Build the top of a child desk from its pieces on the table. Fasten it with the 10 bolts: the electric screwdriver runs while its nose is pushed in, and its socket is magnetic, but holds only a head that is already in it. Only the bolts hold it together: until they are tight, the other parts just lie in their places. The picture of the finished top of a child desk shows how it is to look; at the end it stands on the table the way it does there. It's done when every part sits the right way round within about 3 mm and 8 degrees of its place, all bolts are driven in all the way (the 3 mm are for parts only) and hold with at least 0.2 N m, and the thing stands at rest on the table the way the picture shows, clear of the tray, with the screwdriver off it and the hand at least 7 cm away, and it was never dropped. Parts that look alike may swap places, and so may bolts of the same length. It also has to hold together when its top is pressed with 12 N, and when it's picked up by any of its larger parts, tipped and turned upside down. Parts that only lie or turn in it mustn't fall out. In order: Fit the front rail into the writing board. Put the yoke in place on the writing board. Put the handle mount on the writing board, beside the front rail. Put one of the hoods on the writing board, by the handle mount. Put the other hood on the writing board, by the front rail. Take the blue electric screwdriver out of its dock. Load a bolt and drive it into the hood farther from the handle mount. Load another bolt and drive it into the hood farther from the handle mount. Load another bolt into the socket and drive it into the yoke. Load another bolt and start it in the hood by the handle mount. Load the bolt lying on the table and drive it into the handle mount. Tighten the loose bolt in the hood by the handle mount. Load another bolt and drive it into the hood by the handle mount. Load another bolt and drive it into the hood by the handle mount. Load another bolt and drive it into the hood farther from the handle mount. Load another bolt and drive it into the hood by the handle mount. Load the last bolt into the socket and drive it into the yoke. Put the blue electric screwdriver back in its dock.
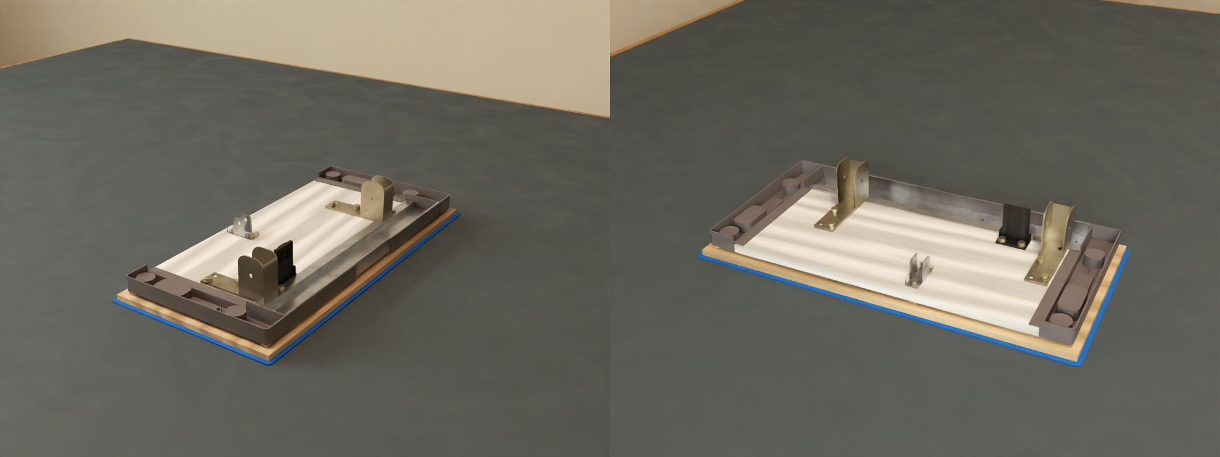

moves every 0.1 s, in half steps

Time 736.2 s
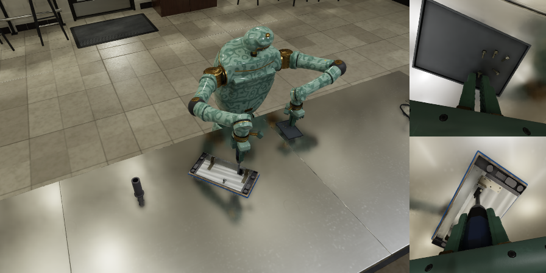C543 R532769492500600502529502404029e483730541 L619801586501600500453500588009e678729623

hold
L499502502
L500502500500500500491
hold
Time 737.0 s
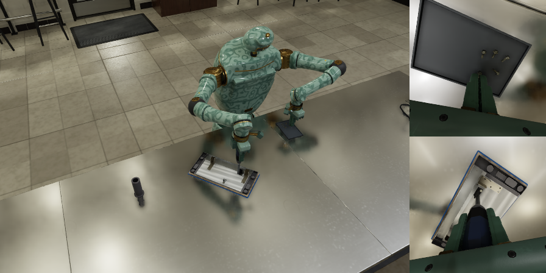C543 R532769492500600502529502404029e483731541 L619802586501600500453500588002e678730623

hold
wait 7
R500502500 L499494502
R499494502 L500490500
R501482503 L496484489498498505500
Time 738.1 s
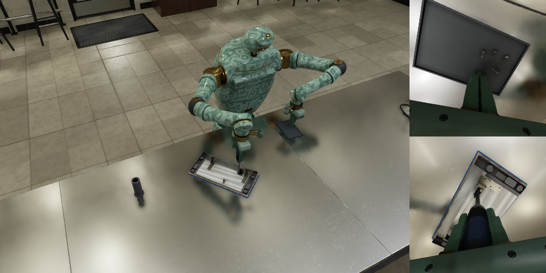C543 R533769492500600502529502404029e483730541 L619801585500600500453500588002e678729623

R501470503 L488478477495496511500
R501452503 L478476457488494517500
R499446502 L469480438483494523500
R505454498 L464486420480492530500
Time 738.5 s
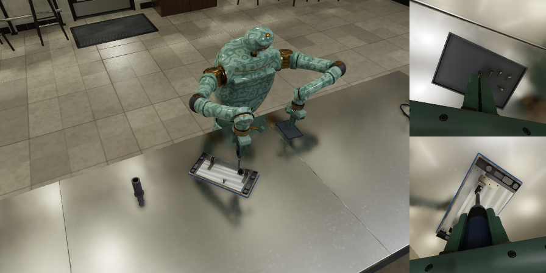C543 R533759491500600502529502404029e484725542 L613796574486599491449501586002e678731623

R514464493 L461488410475490535500
R517482492 L461490406475488537500
R517500492 L459490405475488537500
R509506495 L458488404475490535500
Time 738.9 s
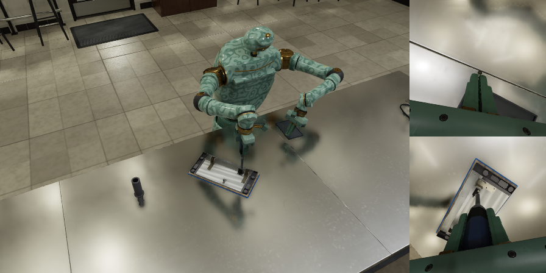C543 R536757490500600502529502404029e490723541 L604794554463589473442500581002e677741620

L459484407474490534500
L463484422477490531500
R501496503 L472484439482492525500
L483488460486494516500
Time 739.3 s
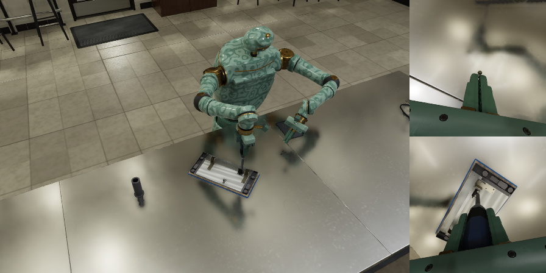C543 R536757489500600502529502404029e490723541 L598791538448575459437499578002e672750617

L491490476492496507500
L496494489
hold
hold
L499498502
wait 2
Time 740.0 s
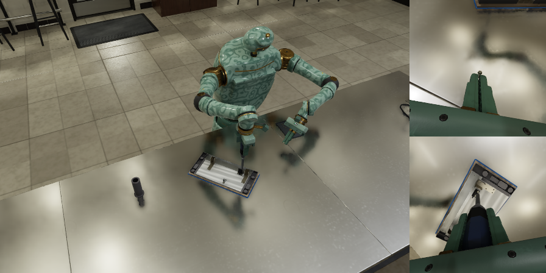C543 R536757489500600502529502404029e490723541 L597790535447573456436499577002e671751616

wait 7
R497498501
R497504501
R497512501
R497518501
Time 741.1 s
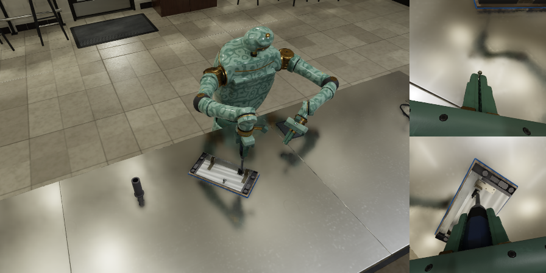C543 R536760489500600502529502404029e489724541 L597790535447573456436500577002e671751616

R499522502
R501522503
R501522503
R501522503
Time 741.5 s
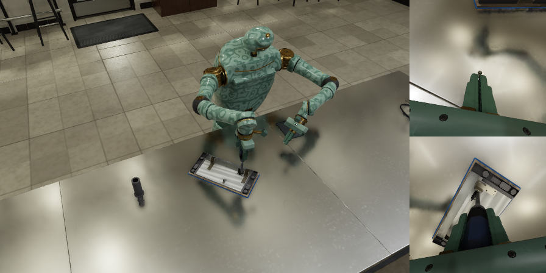C543 R536765489500600502529502404029e488727540 L597790535447573456436499577002e671751616

R501520503
R498512504
R498508504
R499510502
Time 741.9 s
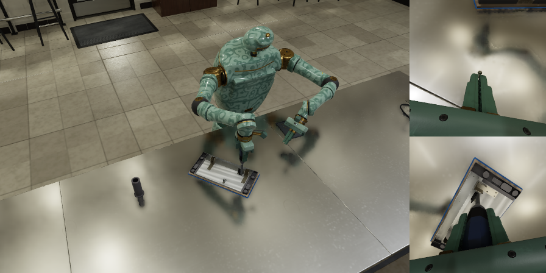C543 R536768490500600501529501404029e487729540 L597790535447573456436500577002e671751616

R500514500
R500514500
R500512500
hold
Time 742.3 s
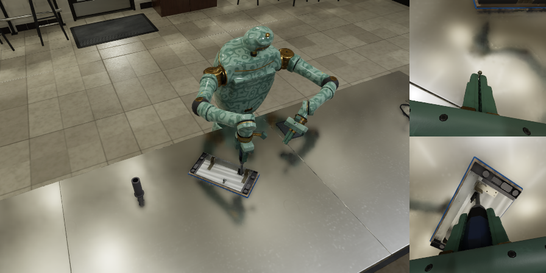C543 R536768490500600501529501404029e488730540 L597790536447573456436500577002e671751616

hold
hold
hold
hold
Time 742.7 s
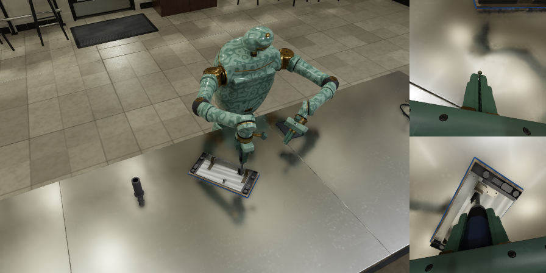C543 R536769490500600502529502404029e488730540 L597790535447573456436500577002e671752616

hold
hold
R499508502
hold
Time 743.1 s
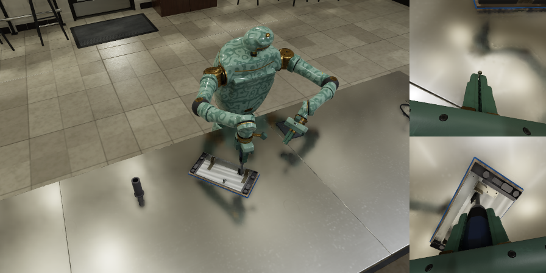C543 R536769490500600502529501404029e487730540 L597790535447573456436500577002e671751616

hold
hold
R499510502
hold
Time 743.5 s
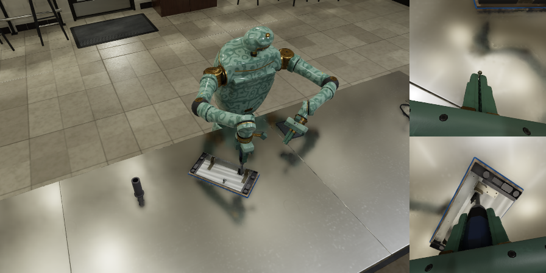C543 R536769490500600501529501404029e487730540 L597790535447573456436500577002e671751616

hold
hold
hold
hold
